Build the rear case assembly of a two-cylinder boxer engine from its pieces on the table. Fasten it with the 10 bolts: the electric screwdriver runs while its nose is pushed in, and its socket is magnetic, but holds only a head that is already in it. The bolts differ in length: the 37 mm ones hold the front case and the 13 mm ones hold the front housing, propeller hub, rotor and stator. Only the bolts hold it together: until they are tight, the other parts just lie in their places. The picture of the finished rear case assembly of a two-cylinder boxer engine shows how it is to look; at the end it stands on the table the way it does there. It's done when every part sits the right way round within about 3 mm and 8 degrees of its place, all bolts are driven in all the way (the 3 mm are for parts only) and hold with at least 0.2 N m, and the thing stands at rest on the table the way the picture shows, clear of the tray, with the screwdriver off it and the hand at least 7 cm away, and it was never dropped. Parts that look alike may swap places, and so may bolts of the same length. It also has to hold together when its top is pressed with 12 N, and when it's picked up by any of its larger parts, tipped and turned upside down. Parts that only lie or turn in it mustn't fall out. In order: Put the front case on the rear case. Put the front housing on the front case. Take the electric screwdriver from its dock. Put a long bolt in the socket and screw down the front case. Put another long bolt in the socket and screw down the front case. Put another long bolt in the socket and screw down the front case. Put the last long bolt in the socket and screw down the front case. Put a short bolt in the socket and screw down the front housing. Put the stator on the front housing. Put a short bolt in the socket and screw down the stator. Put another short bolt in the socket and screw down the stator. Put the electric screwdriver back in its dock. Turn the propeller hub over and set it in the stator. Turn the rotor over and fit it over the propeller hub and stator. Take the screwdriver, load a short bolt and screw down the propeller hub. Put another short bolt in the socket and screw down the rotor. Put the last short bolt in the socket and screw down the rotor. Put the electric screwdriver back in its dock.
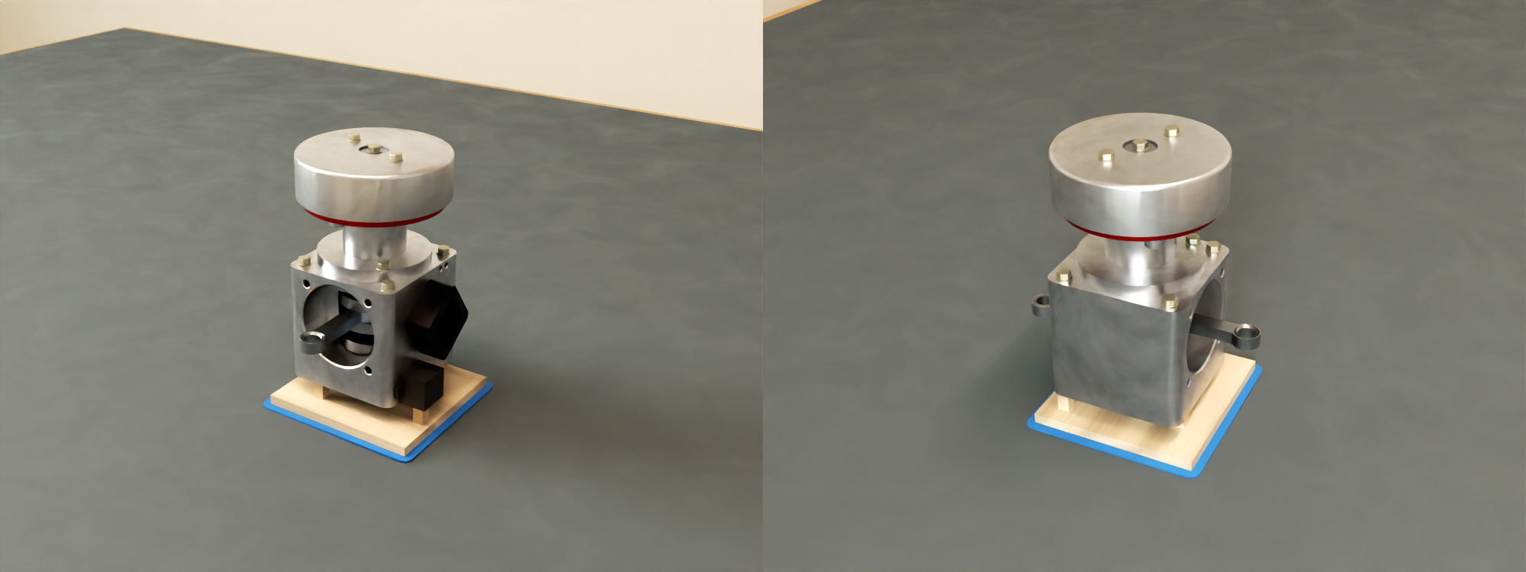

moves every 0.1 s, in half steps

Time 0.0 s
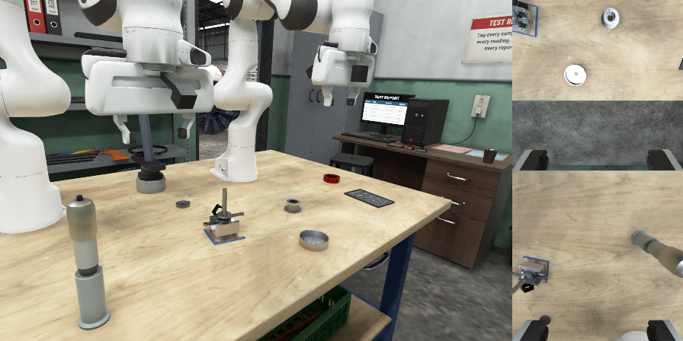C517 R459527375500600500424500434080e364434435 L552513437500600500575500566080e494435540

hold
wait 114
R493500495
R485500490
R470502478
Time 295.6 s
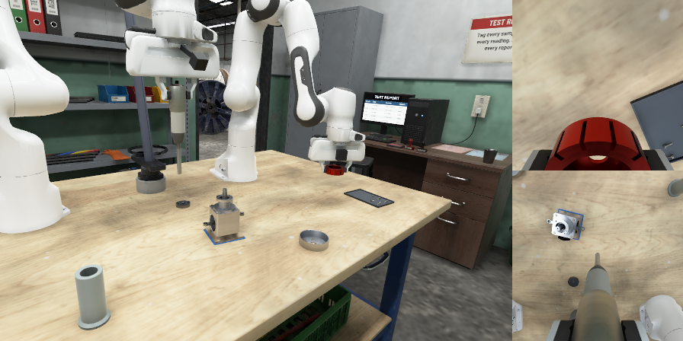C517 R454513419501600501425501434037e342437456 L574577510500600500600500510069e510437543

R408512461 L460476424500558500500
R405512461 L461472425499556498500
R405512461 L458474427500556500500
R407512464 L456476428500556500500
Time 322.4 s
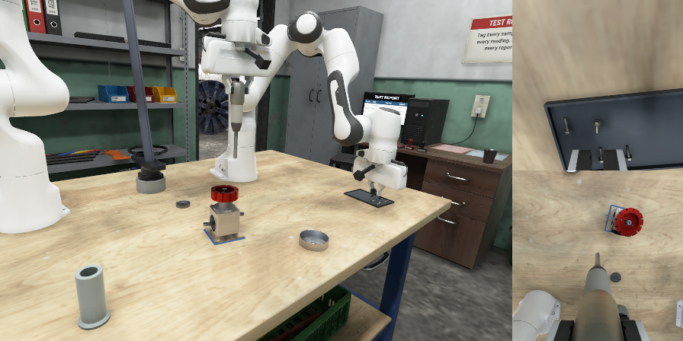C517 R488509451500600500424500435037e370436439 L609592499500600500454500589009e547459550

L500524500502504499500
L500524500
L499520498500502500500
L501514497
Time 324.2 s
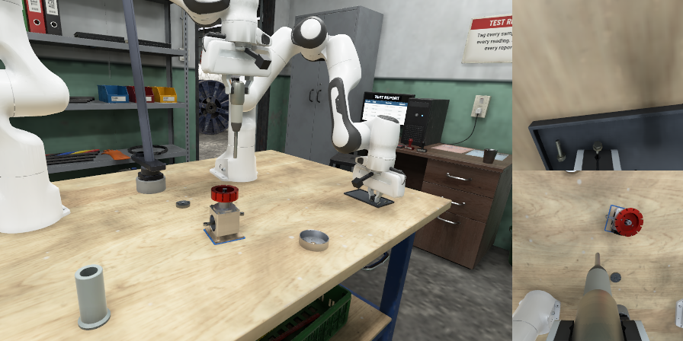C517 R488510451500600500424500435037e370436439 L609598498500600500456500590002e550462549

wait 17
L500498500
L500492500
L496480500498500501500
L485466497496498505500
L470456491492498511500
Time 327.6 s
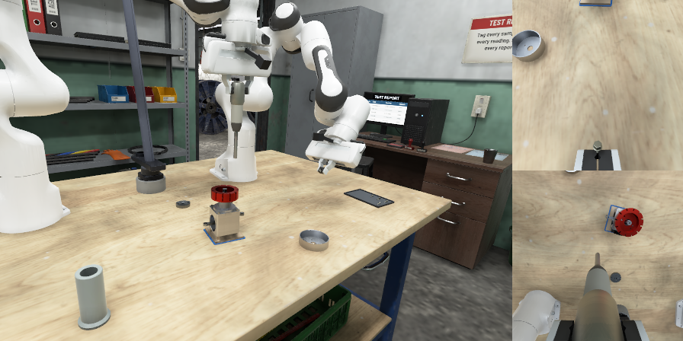C517 R488510451500600500424500435037e370436439 L554569483450574456442508581002e532451577

L397476470479496532500
L399476469479496532500
L398476464479496532500
L402478463480496534500e544568547
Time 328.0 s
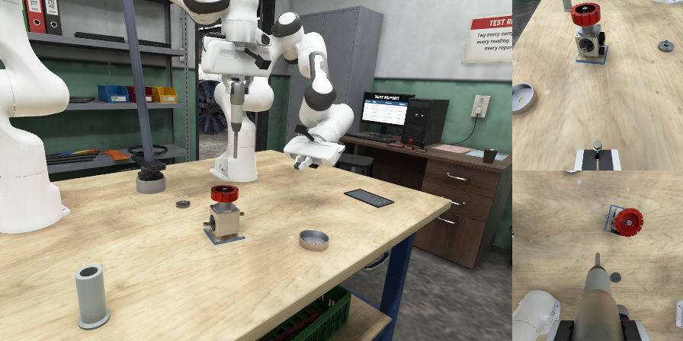C517 R488510451500600500424500435037e370436439 L532564476437554444437506578002e536459588

L401480461480498534500
L404480462479498532500
L406480462480498529500
L419482465485498527500
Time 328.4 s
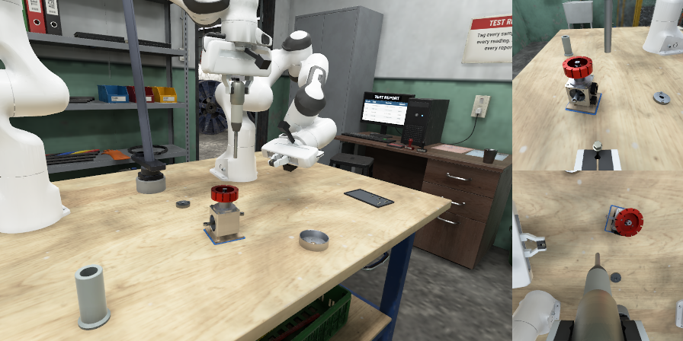C517 R488510451500600500424500435037e370436439 L512560468428529437435503576002e547477594

L433486469489500522500
L453490476492500514500
L471494484495500507500
L486496492
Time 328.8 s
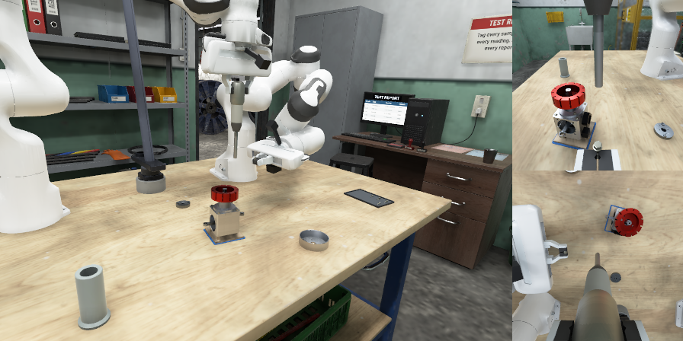C517 R488510451500600500424500435037e370436439 L501558463426516435434500575002e554489592

hold
hold
L500500500
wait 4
L496500497
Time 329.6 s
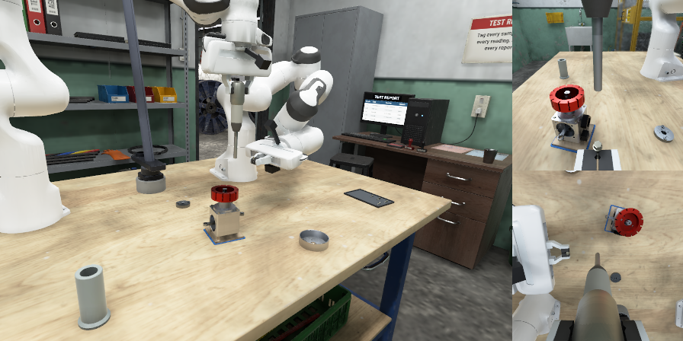C517 R488510451500600500424500435037e370436439 L500558462426516435434500576002e555490592

L492500493
L483500486
L478502480
L473502476
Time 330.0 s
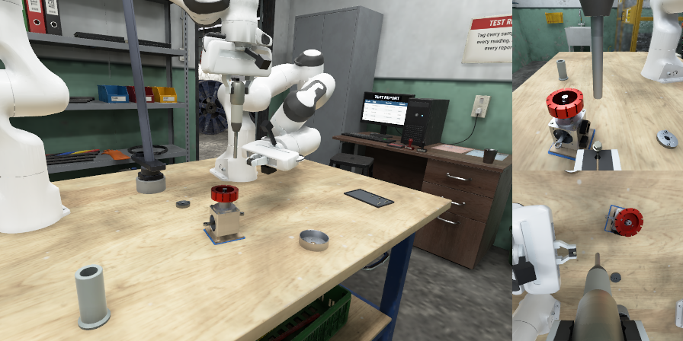C517 R488510451500600500424500435037e370436439 L497558459425516435435500576002e558493589

L469500473
L472500474
L478500480
L484500488
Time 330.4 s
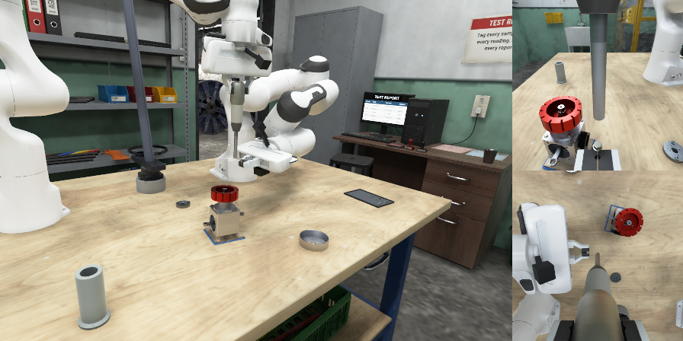C517 R488510451500600500424500435037e370436439 L491558454425516435434500576002e562500582

L489500492
hold
hold
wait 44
L499500498500500500507
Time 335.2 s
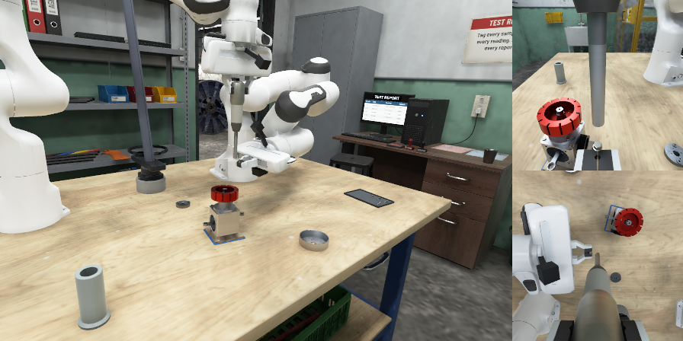C517 R488510451500600500424500435037e370436439 L490558454425516435434500576002e563501580

L496498497
L493498495
L489498492
L488498491
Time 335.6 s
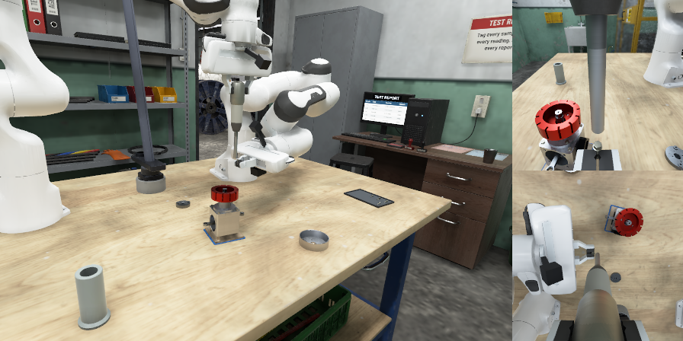C517 R488510451500600500424500435037e370436439 L489558453425516435435500576002e564503579

L491498491
L493498495
L496494497
L499492498
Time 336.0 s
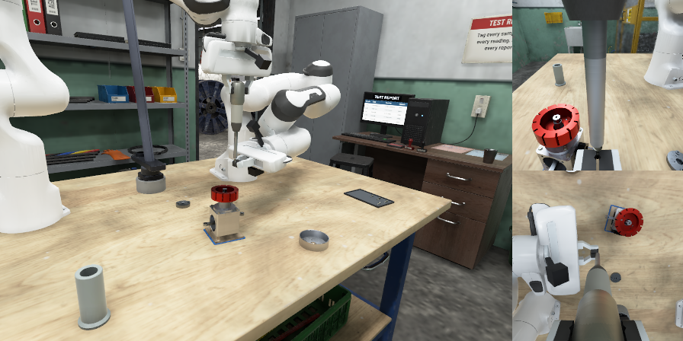C517 R488510451500600500424500435037e370436439 L487557452425516435435500576002e565504577

L500494500
L500496500
hold
L502498499
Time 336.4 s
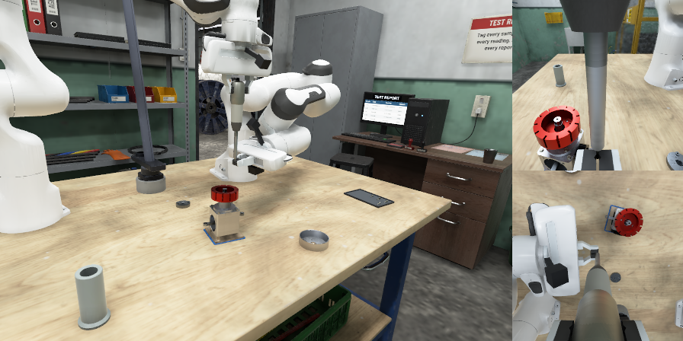C517 R488509451500600500424500435037e370436439 L487556451426516435434500575002e565504577

L503498501
L501498502
hold
L496498502
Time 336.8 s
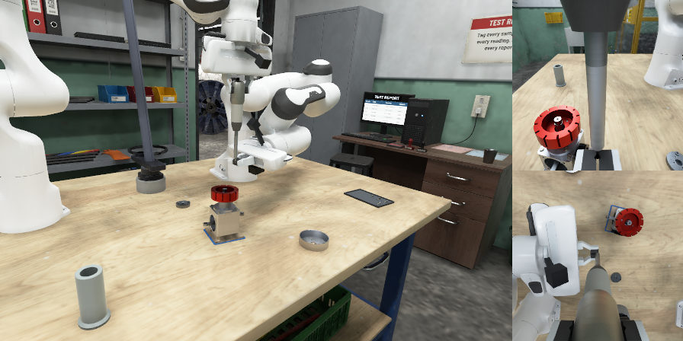C517 R488509451500600500424501435037e370436439 L488556452426516435434500575002e565503578

L497498499
L499498498
L502496499
L503492501
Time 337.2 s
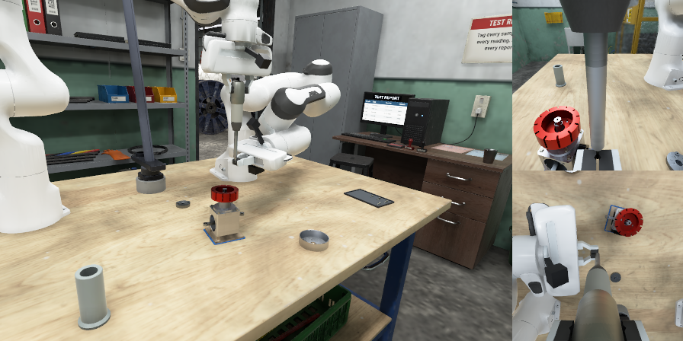C517 R488509451500600500424500435037e370436439 L488556451426516435434500576002e565503577

L503490501
L501490502
L500492500
L500494500
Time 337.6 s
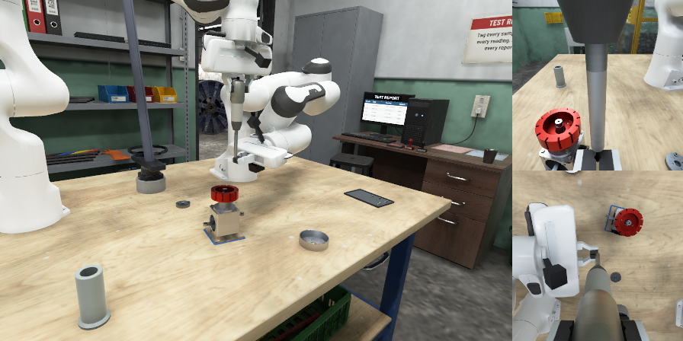C517 R488509451500600500424500435037e370436439 L488555452426517435434500576002e564502578

L500494500
L500496500
L500502500
L500506500
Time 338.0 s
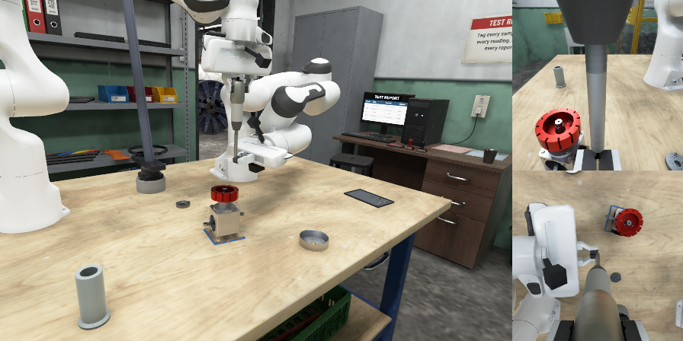C517 R488509451500600500424500435037e370436439 L488555452425516435435500576002e564502578

hold
hold
hold
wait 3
L500500500500500500514
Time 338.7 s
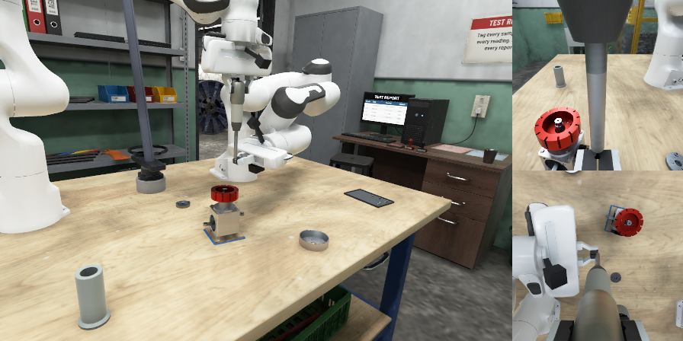C517 R488509451500600500424500435037e370436439 L488555452425516435434500576002e565503578

L500502500500500500512
hold
L500502500
hold
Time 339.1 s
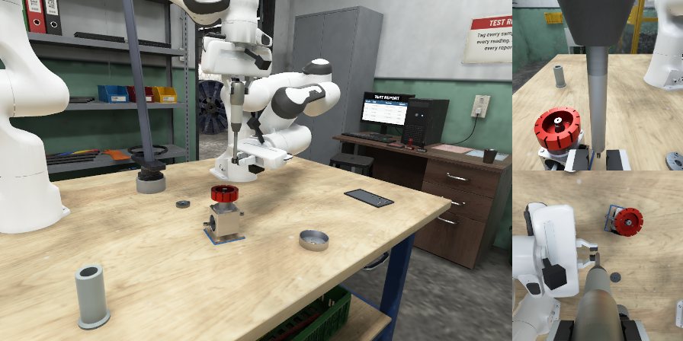C517 R488510451500600500424500435037e370436439 L488556452425516435434500576014e565503578

L504500503
L507500505
L513502511
L515502515
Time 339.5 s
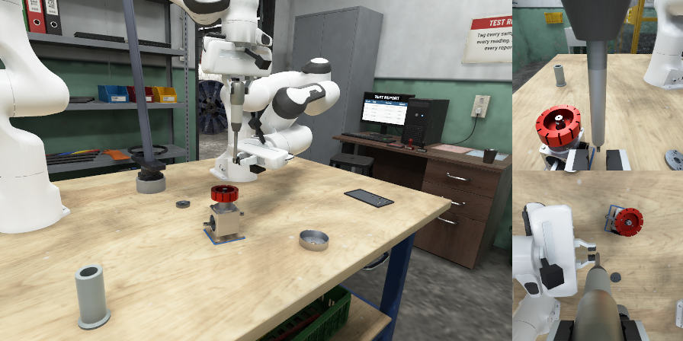C517 R488510451500600500424500435037e370436439 L489556453425516435435500576014e564501579

L517502514
L511502508
hold
L501500502
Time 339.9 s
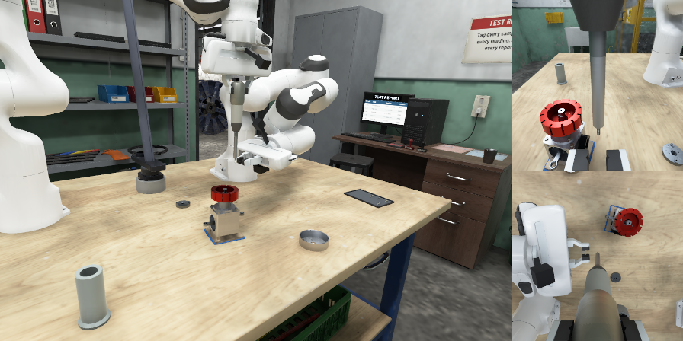C517 R488510451500600500424500435037e370436439 L491556455426516435434500576014e562499582

hold
hold
hold
hold
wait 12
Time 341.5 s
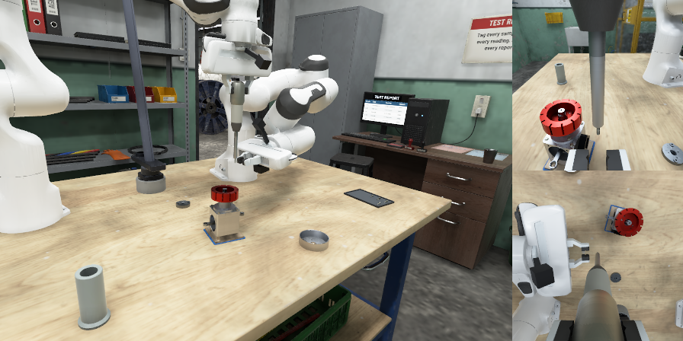C517 R488510451500600500424500435037e370436439 L491556455425516435434500576014e562498583

hold
hold
hold
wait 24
Le500484491
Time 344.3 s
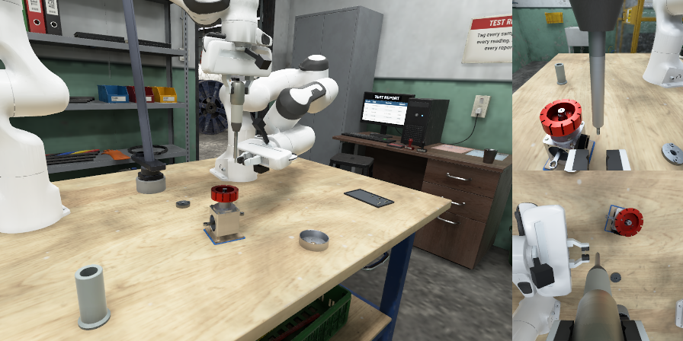C517 R488510451500600500424500435037e370436439 L491556455425516435434500576014e562498583

Le497462481
Le495444473
Le490434469
Le484426463
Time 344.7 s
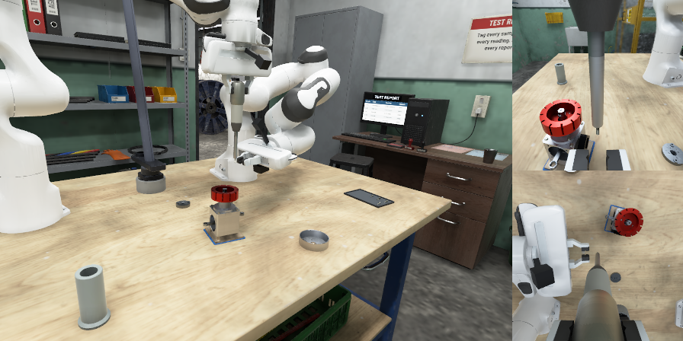C517 R488510451500600500424500435037e370436439 L491556455426516435434500575014e561488578

Le477418458
Le468412454
Le459410450
Le450408446
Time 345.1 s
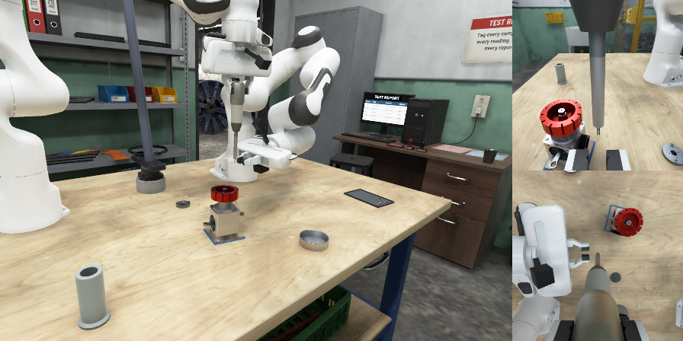C517 R488510451500600500424500435037e370436439 L491556455426517435434500575014e554471569

Le440412441
Le431416437
Le425422434
Le418432433
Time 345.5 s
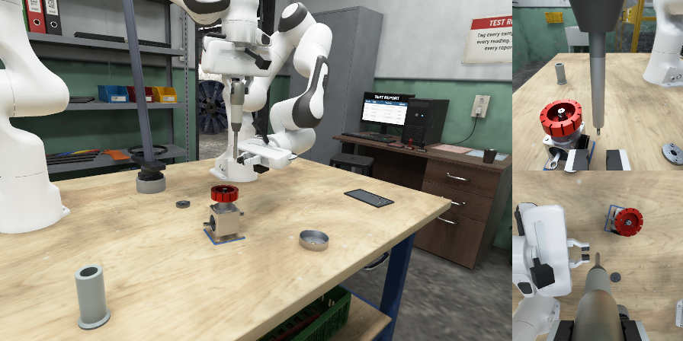C517 R488510451500600500424500435037e370436439 L491556455426517435434500575014e540453556

Le416442434
Le417452436
Le420464441
Le443478458
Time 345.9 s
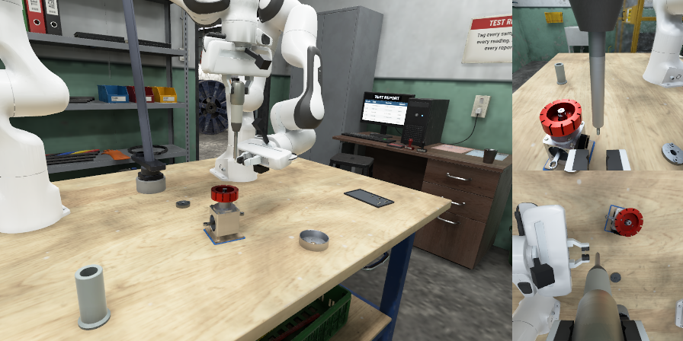C517 R488510451500600500424500435037e370436439 L491556455425517435435500576014e522442542

hold
hold
hold
hold
hold
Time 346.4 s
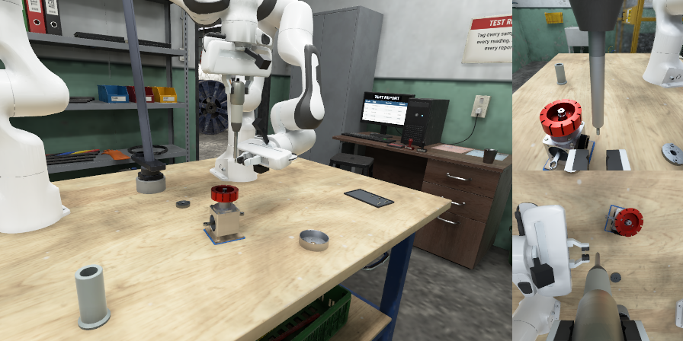C517 R488510451500600500424500435037e370436439 L491556455425516435434500576014e519441540

hold
hold
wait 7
R498500496 L504500500499500498500
R496502489 L510500501497500495500
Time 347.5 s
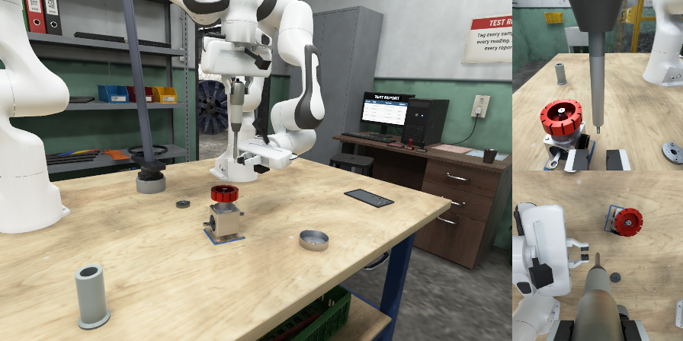C517 R488510451500600500424500434037e370436439 L492556455426517435435501576014e519441540

R491504475 L524502503492502486500
R486506462 L539504501489506476500
R481510449 L558506498484508467500
R479512441 L571508496480512459500
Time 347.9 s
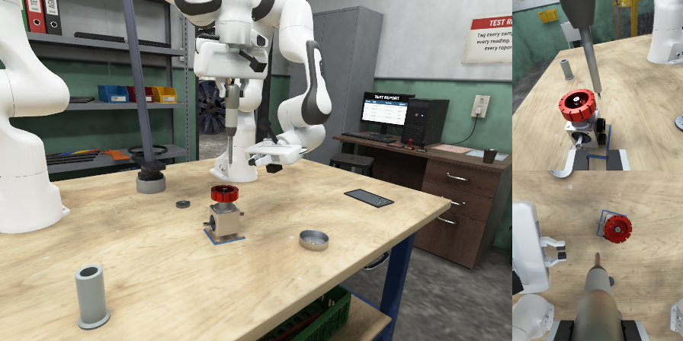C517 R485512442500600501425501434037e367435440 L502557455427525437440521577014e517440540

R478514439 L578508496479514452500
R476514440 L580506497478516451500
R478520448 L580508497478518451500
R484526459 L580512500479520452500
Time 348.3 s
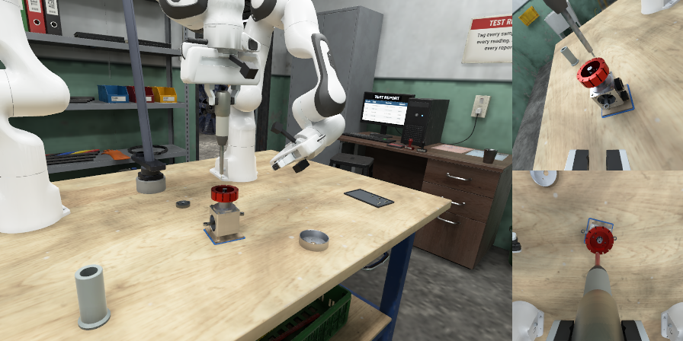C517 R480516430500600501424501434037e364435442 L519559454430540441464552577014e517440541

R491530475 L576512502479522452500
R497530486 L575510504481524453500
R500524496 L576510506481524453500
R500518500 L579512507482526455500
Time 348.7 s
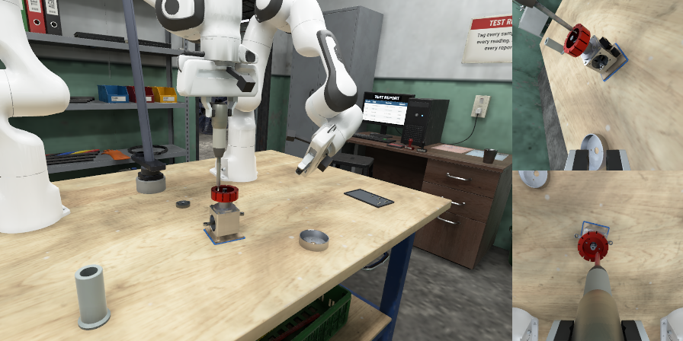C517 R479522427500600500424500435037e365435440 L535561456436555445499570571014e520441542

R501508502 L579512511482528455500
L577510512485532456500
L577508515485534456500
L578508517486534458500e523510513
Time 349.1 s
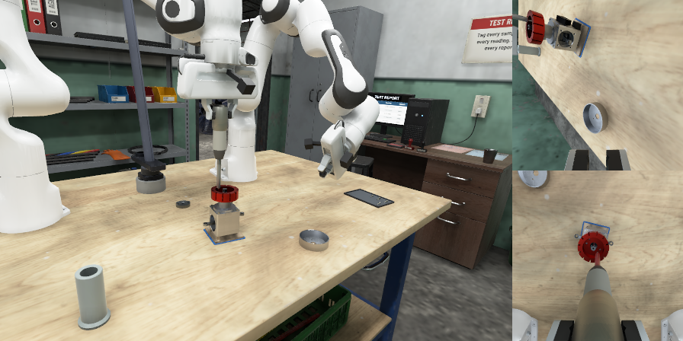C517 R479523428500600500424500435037e366435440 L552563458444568453539572558014e524443543

L579510519487534459500
L578512517488536461500
L574512519490538460500
L573514521490540462500
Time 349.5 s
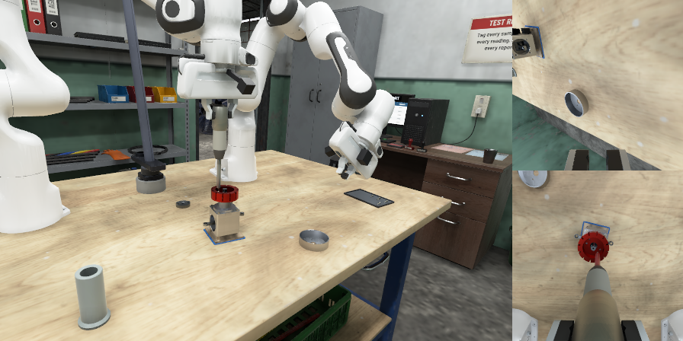C517 R479523428500600500424500435037e366435440 L566566462452578459568562539014e530445546

L573514524491542464500
L574516528492542465500
L574516530494544464500
L572516531497544465500
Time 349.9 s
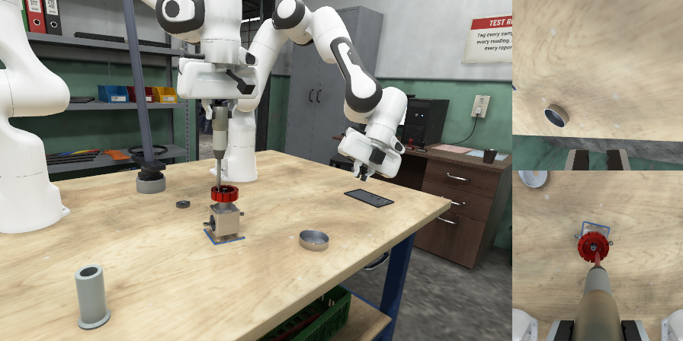C517 R479523428500600500424500435037e366435440 L584569469464588469592540505014e535449547

L568518533498546467500
L568522536499546469500
L566524541501546472500
L563524545501548472500
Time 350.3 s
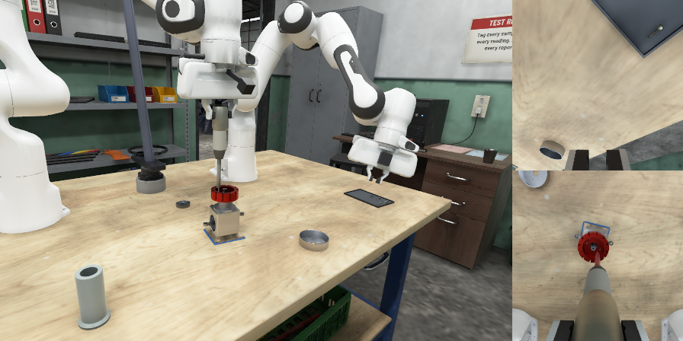C517 R479523428500600500424500435037e366435440 L598574477475595479594519471014e539452548

L559526550503550473500
L556528552506550474500
L548530554507550476500
L541530558507550476500
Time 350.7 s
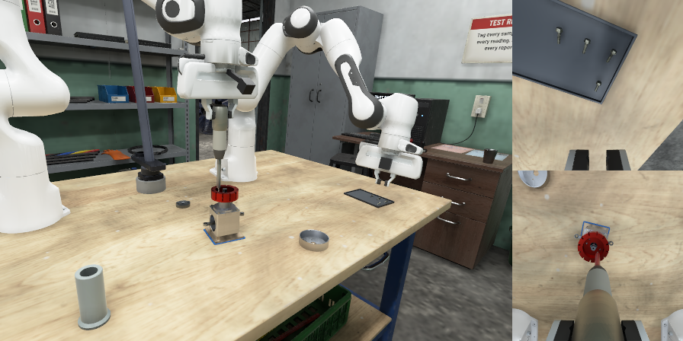C517 R479523428500600500424500435037e366435440 L610580488487599490578504438014e543455549

L529536562509548479500
L519538560510544481500
L511536549508536486500
L505530538508526489500
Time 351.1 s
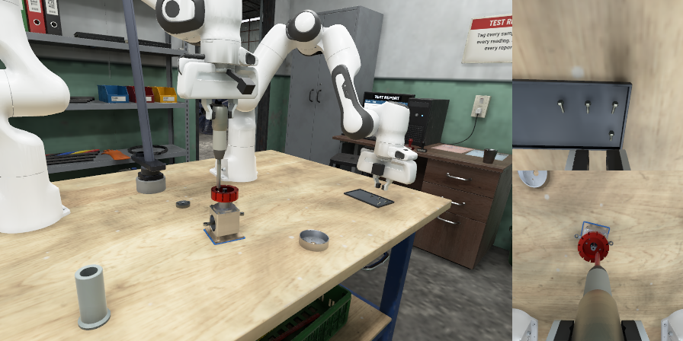C517 R479523428500600500424500435037e366435440 L614587499498600498556500417014e546457551

L500524525505516493500
L498516513503508496500
hold
L500502500
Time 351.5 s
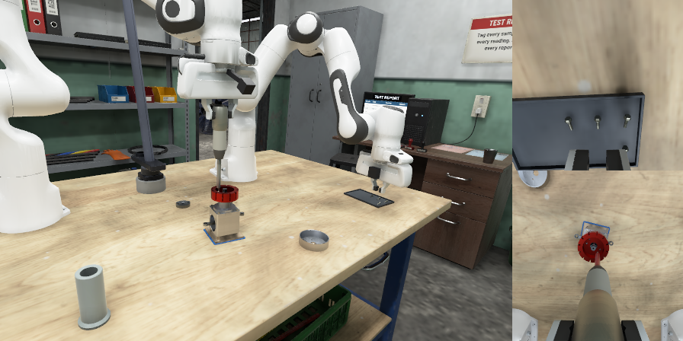C517 R479523428500600500424500435037e366435440 L613590502500600500551500414014e547458551

hold
L500500500
hold
hold
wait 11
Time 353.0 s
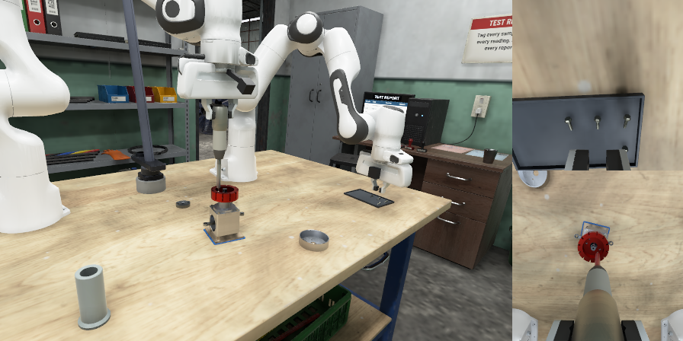C517 R479523428500600500424500435037e366435440 L613590502500600500552500414014e547458551

hold
hold
hold
hold
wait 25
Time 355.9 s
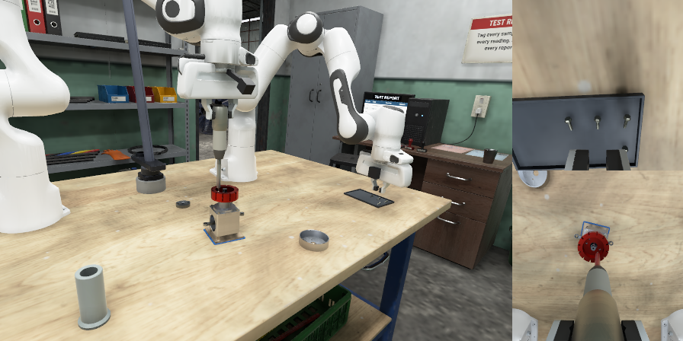C517 R479523428500600500424500435037e366435440 L613590502500600500552500414014e547458551

R500502500
R498510501
R496516502
R498510501
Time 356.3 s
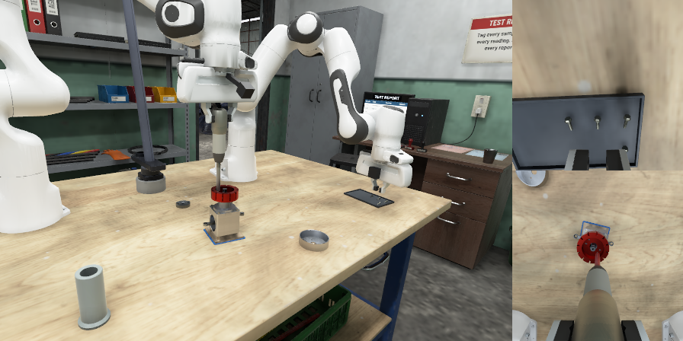C517 R479526428500600500424500435037e366435439 L613590502500600500552500414014e547458551

hold
R500498500
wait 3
L500500500500500500496
R500500500 L500504500
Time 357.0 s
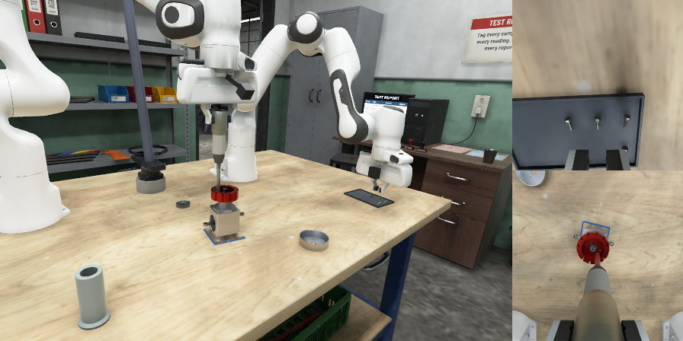C517 R479526428500600500424500435037e366435439 L613590502500600500552500414014e547458551

R502504499 L500510500500498500500
R503506501 L500518500500496500500
R501506502 L500524500500494500500
R500504500 L500526500500494500500
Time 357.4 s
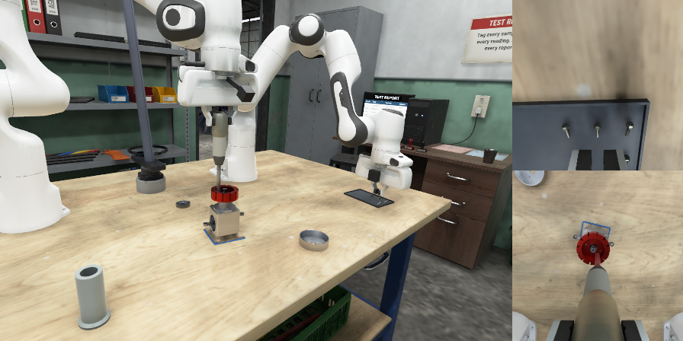C517 R479527428500600500424500435037e367435439 L613593502500600500554500416009e548460550

R500506500 L498524501
R500510500 L500518500
R500510500 L499514498
R499510498
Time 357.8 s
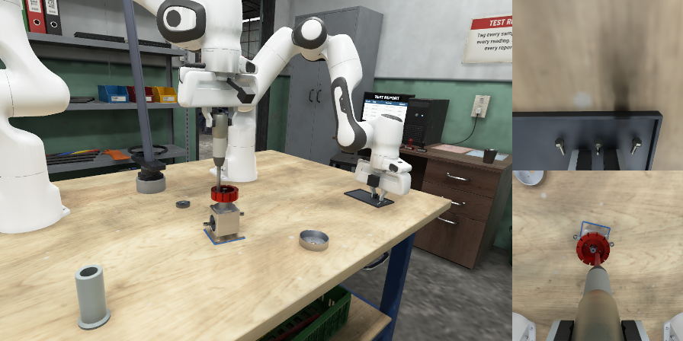C517 R479528428500600500424500435037e368435438 L613597502500600500555500416009e551463549

L500504500
R497510499
hold
hold
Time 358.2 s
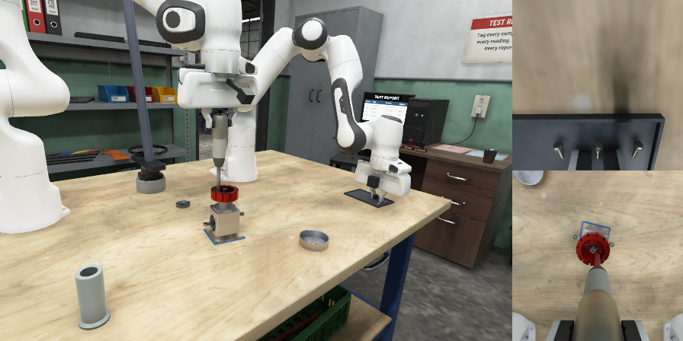C517 R479528428500600500424500435037e368435438 L613598502500600500555500416009e551463549

R500508500
hold
hold
hold
